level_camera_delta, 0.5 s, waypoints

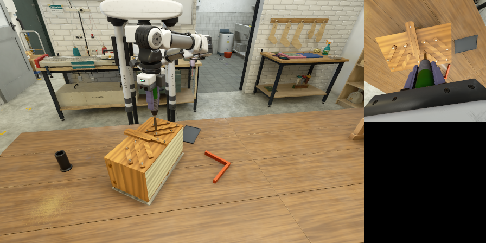R -100 309 604, 0 100 0, 36 0 93, 31. Base. Camera 1380, 1 54 84, 100 -2 0

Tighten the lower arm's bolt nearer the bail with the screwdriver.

R502520499500500500469 B500500500
